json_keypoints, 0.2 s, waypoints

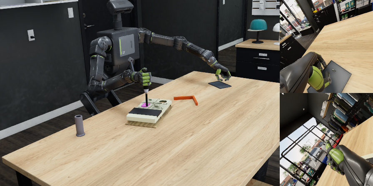R 639 -356 242, 91 41 9, 40 -91 10, 0, tips 54 100 77, 22 32 65, 5 28 63, -11 27 62, -27 37 70. L 716 320 31, 17 -15 -97, -80 -60 -5, 4, tips 17 -33 106, 18 -61 108, 6 -43 74, -10 -40 66, -22 -39 59. Base. Camera 1712 -1724 731, -62 71 -32, 76 64 -6
{"right": {"points": [529.8, -405.1, 231.5, 634.8, -347.1, 241.3, 642.8, -365.3, 243.3], "thumb": [54.2, 99.6, 77.4], "index": [21.9, 31.7, 64.9], "middle": [5.2, 28.0, 63.1], "ring": [-11.1, 26.7, 61.7], "little": [-27.4, 37.4, 70.1]}, "left": {"points": [695.6, 338.3, 147.4, 706.7, 313.1, 30.0, 725.7, 327.2, 31.1], "thumb": [17.5, -33.4, 106.2], "index": [18.4, -60.7, 107.8], "middle": [6.4, -43.3, 74.0], "ring": [-10.1, -40.3, 66.0], "little": [-21.6, -38.9, 59.3]}, "base": [0.0, 0.0, 0.000]}

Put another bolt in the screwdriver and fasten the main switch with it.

{"right": {"points": [530.0, -405.1, 226.9, 635.0, -347.3, 237.5, 643.0, -365.6, 239.3], "thumb": [54.3, 99.6, 77.3], "index": [21.5, 34.8, 61.6], "middle": [5.1, 32.9, 57.6], "ring": [-11.6, 29.8, 57.3], "little": [-27.5, 37.5, 68.4]}, "left": {"points": [696.0, 338.1, 147.2, 707.3, 312.7, 30.0, 725.5, 326.2, 31.0], "thumb": [17.6, -33.7, 106.3], "index": [18.4, -60.8, 107.7], "middle": [6.3, -43.3, 74.7], "ring": [-10.2, -41.1, 65.9], "little": [-21.6, -38.6, 59.7]}, "base": [0.8, -0.1, 0.000]}
